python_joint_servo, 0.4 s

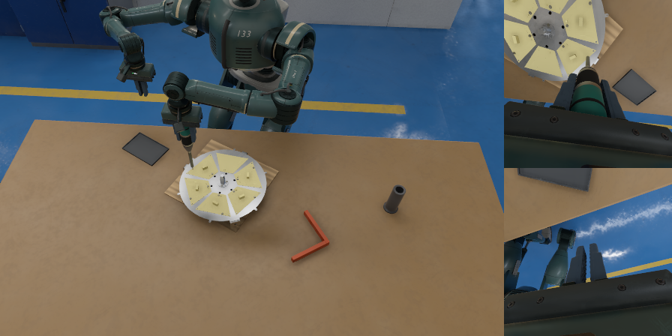R joints 64 61 -56 130 -93 106 40, 346 -239 141, 1 0 -100, 42 -91 0, 8. L joints 99 25 -87 92 -81 97 92, 469 78 208, 0 0 -100, 42 -91 0, 36. Torso joints 314. Base. Camera 1065 728 1173, -50 -34 -80, -56 83 0
right.servo_j([1.123, 1.071, -0.984, 2.268, -1.618, 1.843, 0.690])
right.gripper.move(0.008)
left.servo_j([1.733, 0.441, -1.513, 1.601, -1.421, 1.696, 1.608])
left.gripper.move(0.036)
torso.move(0.314)
base.move(0.000, 0.000, 0.000)

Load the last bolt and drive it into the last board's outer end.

right.servo_j([1.123, 1.071, -0.984, 2.269, -1.618, 1.843, 0.690])
right.gripper.move(0.009)
left.servo_j([1.731, 0.441, -1.513, 1.607, -1.422, 1.694, 1.612])
left.gripper.move(0.022)
